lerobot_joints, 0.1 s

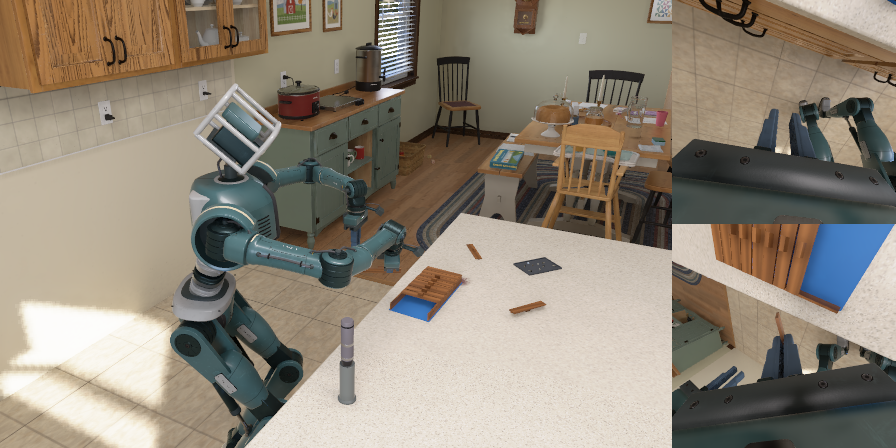R joints 81 16 -86 78 -82 62 57, 512 67 131, 0 53 -85, 0 -85 -53, 3. L joints 77 60 -79 117 -96 93 34, 399 250 131, 0 0 -100, -38 -93 0, 17. Torso joints 344. Base. Camera 403 -1593 985, -4 92 -39, 100 4 0
{"right_j1.pos": 81.3, "right_j2.pos": 16.2, "right_j3.pos": -86.5, "right_j4.pos": 77.5, "right_j5.pos": -81.6, "right_j6.pos": 61.6, "right_j7.pos": 56.8, "right_grip.pos": 3, "left_j1.pos": 77.2, "left_j2.pos": 60.2, "left_j3.pos": -78.5, "left_j4.pos": 117.4, "left_j5.pos": -95.5, "left_j6.pos": 93.3, "left_j7.pos": 34.1, "left_grip.pos": 15, "t1.pos": 343.8, "forward.pos": 0.0, "left.pos": 0.0, "turn_left.pos": 0.0}

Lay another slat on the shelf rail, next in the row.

{"right_j1.pos": 81.3, "right_j2.pos": 16.1, "right_j3.pos": -86.5, "right_j4.pos": 77.5, "right_j5.pos": -81.5, "right_j6.pos": 61.7, "right_j7.pos": 56.8, "right_grip.pos": 0, "left_j1.pos": 77.2, "left_j2.pos": 60.2, "left_j3.pos": -78.5, "left_j4.pos": 117.4, "left_j5.pos": -95.6, "left_j6.pos": 93.3, "left_j7.pos": 34.1, "left_grip.pos": 16, "t1.pos": 343.8, "forward.pos": 7.1, "left.pos": 31.8, "turn_left.pos": -6.8}
